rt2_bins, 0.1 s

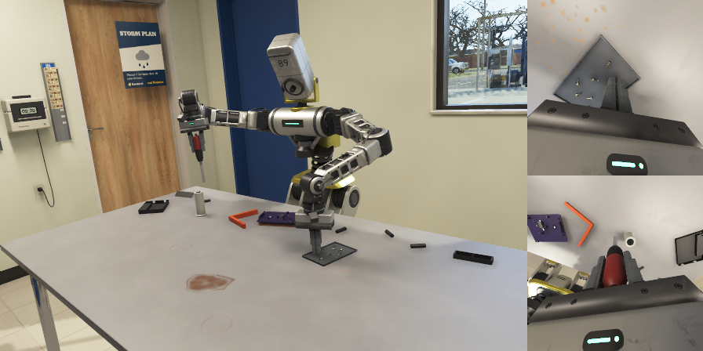R 446 -228 298, 0 9 -100, 60 -80 -7, 30. L 493 396 26, 0 0 -100, 41 -91 0, 2. Base. Camera 1415 1137 549, -68 -70 -23, -70 71 -9

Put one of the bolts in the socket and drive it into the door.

0 131 147 128 137 127 140 208 128 128 129 128 128 128 255 128 128 128
